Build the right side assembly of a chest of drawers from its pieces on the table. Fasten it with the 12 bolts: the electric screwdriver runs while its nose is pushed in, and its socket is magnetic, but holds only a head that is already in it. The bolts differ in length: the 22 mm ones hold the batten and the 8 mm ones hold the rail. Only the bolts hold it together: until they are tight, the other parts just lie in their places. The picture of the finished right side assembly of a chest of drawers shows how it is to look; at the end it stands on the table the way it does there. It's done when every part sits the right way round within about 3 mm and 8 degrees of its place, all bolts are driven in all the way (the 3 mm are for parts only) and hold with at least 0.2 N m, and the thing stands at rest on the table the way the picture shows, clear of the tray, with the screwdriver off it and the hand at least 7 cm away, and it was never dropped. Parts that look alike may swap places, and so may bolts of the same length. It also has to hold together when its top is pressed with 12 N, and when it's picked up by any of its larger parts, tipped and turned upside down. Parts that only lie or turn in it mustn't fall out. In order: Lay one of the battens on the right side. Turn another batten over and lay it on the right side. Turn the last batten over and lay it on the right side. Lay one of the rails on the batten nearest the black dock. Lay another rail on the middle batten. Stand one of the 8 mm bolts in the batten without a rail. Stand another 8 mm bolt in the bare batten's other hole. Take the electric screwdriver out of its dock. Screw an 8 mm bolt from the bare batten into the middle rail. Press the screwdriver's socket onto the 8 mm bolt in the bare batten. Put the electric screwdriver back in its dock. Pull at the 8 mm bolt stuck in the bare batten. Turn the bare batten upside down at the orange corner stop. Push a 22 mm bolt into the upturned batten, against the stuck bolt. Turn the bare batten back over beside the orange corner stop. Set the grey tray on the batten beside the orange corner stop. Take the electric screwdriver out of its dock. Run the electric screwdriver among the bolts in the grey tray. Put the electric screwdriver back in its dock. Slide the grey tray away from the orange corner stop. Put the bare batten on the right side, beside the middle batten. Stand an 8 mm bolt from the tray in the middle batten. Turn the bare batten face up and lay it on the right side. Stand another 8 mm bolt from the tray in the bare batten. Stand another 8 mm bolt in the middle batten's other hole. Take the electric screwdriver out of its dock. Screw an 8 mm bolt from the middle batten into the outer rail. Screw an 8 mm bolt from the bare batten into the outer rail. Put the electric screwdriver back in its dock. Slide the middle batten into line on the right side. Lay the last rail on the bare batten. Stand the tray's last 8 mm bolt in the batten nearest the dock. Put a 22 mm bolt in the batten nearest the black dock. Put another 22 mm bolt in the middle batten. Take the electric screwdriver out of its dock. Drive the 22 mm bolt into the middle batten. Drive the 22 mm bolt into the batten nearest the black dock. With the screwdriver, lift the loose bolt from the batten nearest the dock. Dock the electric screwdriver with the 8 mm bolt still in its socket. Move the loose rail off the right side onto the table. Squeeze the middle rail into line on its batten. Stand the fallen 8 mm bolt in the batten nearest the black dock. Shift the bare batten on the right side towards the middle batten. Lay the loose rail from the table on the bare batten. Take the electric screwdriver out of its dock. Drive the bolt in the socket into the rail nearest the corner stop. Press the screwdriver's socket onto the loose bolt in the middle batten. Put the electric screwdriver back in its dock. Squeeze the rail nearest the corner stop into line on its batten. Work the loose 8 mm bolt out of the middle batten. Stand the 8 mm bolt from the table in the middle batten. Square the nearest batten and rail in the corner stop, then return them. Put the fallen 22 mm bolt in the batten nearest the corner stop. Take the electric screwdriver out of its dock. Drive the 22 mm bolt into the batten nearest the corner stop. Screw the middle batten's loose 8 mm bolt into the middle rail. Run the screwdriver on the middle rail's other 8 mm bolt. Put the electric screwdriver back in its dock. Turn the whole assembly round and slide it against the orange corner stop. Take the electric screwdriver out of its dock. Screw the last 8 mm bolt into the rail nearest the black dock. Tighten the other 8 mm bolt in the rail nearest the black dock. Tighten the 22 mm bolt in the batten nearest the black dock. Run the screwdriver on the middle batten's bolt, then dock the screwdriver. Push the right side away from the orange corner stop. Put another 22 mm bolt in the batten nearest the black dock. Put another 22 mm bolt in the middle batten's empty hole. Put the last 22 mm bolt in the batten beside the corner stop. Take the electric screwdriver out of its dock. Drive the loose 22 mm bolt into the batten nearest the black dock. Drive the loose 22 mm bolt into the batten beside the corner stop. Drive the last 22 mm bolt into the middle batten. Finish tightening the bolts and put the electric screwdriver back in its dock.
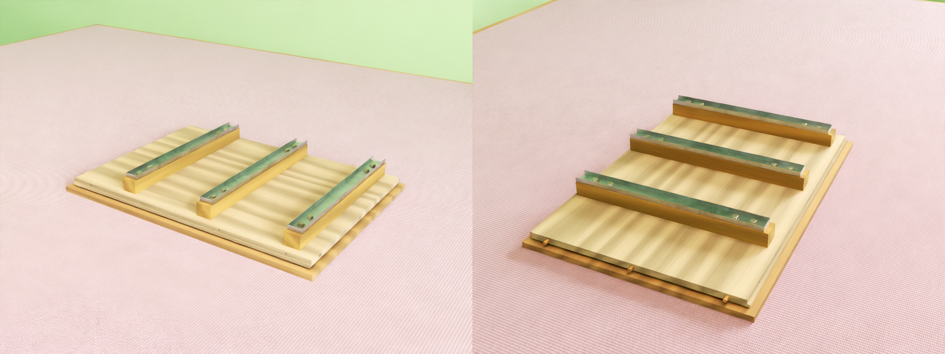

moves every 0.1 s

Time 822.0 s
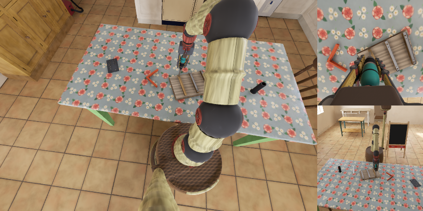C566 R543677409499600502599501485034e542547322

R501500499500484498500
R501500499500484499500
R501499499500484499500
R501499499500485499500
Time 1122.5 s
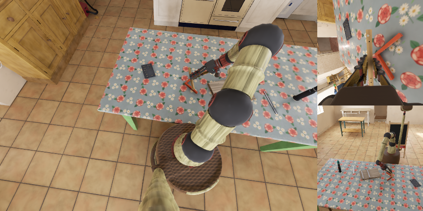C566 R567695395427568498568574502016e579569333

R519508503500506525500
R516510503500505521500
R511513501501504516500
R506517500500503510500
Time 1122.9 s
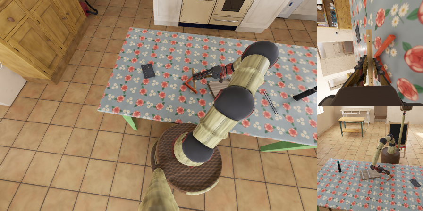C566 R573700397411545503545589499016e594588338

R503519499500502506500
R501517499
R500515499
R500509499
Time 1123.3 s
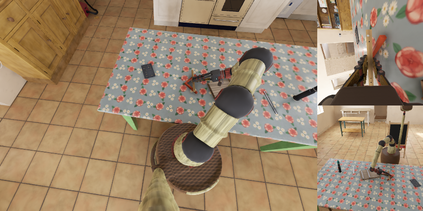C566 R574708397409541504541591498016e597597341

R499505498
hold
hold
hold
hold
